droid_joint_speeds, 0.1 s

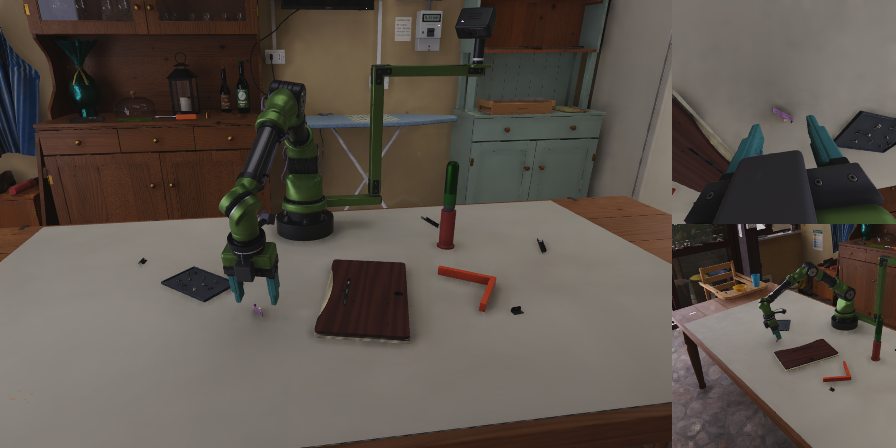R joints 10 48 -10 77 -17 84 -29, 441 -134 43, -25 6 -97, -28 -96 1, 62. Camera 1257 -93 507, -92 14 -36, 15 99 0

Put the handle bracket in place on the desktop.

[-0.02, -0.16, -0.09, 0.29, 0.38, -0.43, 0.62, 0.34]
